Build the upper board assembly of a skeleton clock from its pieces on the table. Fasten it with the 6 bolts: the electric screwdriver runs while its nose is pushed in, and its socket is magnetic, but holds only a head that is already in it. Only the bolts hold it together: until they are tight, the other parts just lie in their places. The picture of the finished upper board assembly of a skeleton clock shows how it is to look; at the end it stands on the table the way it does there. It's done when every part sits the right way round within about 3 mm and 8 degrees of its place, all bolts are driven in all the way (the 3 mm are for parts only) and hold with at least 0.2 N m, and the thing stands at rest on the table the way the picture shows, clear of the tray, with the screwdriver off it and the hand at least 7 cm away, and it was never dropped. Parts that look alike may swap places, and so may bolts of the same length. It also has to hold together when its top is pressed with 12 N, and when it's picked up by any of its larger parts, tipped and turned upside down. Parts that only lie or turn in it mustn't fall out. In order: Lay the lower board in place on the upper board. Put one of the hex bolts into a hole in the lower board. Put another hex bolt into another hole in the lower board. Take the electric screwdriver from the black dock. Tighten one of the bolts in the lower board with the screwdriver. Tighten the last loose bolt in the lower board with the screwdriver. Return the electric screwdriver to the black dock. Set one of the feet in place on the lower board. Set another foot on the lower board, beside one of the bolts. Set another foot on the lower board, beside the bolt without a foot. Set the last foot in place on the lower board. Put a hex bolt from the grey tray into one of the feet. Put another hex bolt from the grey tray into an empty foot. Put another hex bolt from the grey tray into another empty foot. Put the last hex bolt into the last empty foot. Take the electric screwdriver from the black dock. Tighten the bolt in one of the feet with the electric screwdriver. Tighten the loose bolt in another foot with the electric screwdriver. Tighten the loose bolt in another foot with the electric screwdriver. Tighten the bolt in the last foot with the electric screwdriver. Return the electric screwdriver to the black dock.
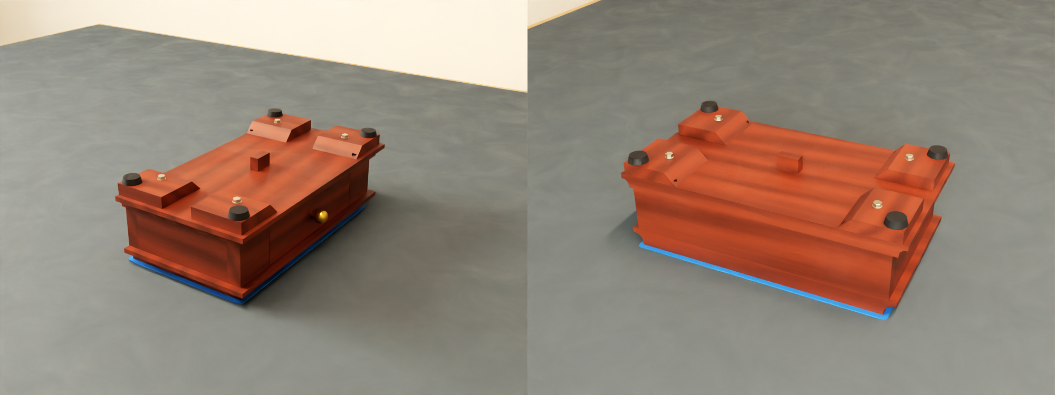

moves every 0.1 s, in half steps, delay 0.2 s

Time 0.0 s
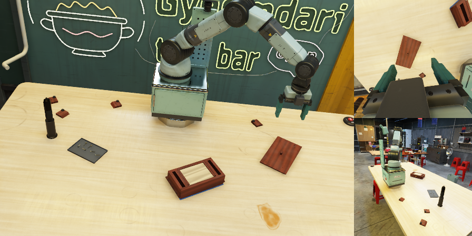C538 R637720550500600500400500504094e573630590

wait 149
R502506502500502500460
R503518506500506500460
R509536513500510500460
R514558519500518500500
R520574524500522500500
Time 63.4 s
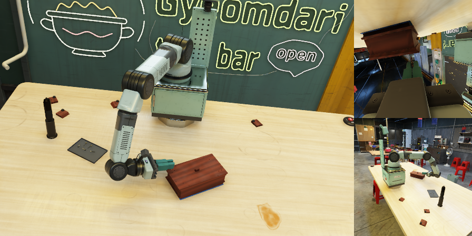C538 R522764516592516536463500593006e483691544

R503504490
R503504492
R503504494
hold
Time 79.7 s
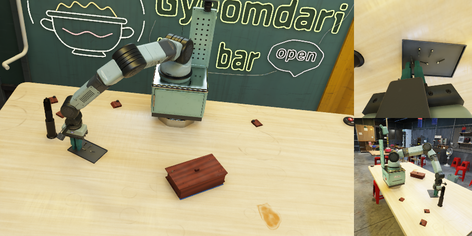C538 R417788555502600504597499477011e473671552

R500500500
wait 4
R500500500500500500489
hold
hold
hold
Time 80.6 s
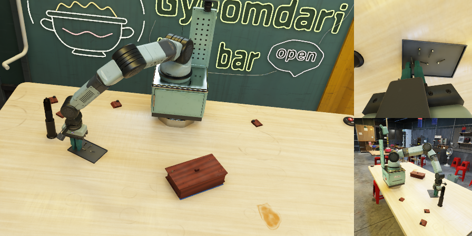C538 R417788555502600504597499477008e473671552

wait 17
R500488500
R500472500
R510448497498490500500
R525428494494476501500
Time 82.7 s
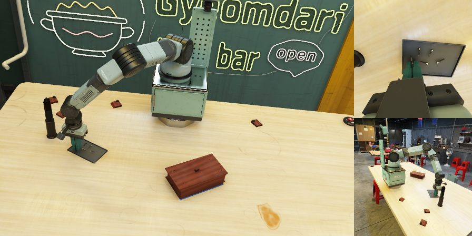C538 R417786555502600504597499477006e473670552

R545432488490460501500
R562448480484444501500
R572468479482436498500
R574482479482434496500
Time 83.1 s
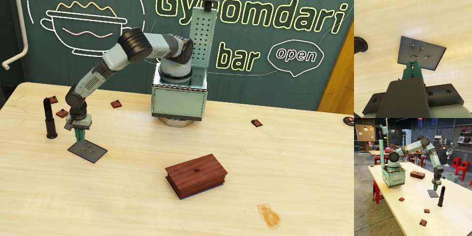C538 R424773553500600498600500499006e478657555

R576490479483432492500
R574494477485432491500
R574494477485432491500
R574494481485434489500
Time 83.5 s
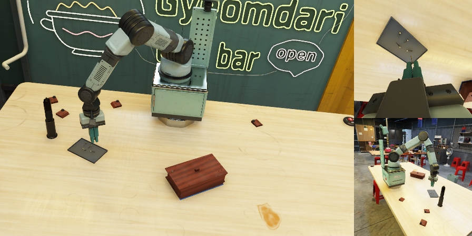C538 R439770548508599487589499546006e478643564

R578494483487432485500
R580494483490432483500
R578496485492434483500
R578496487492434483500
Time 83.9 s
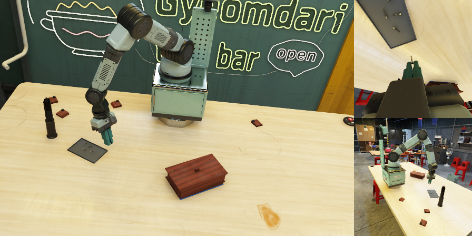C538 R456768544524596485556499583006e476639568

R577496489494434481500
R579494491498432482500
R577494491500432482500
R575494491502432480500
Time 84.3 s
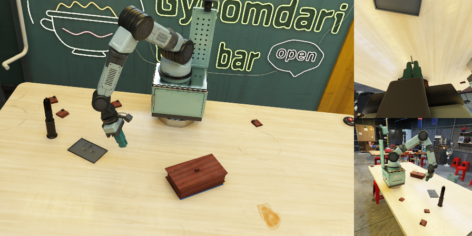C538 R472767542541591495511500599006e478640567

R575494493504432480500
R573492493506434482500e548522458
R573490495510432483500
R569488494511432485500
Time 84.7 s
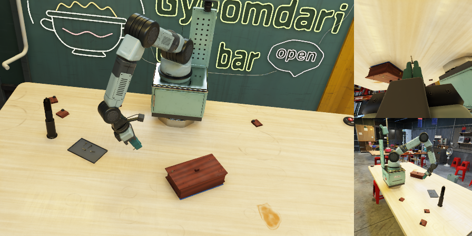C538 R488766541549585519463500593006e483644560

R569488494513432485500
R567490496513434487500
R567492494515432489500
R565494490515434491500
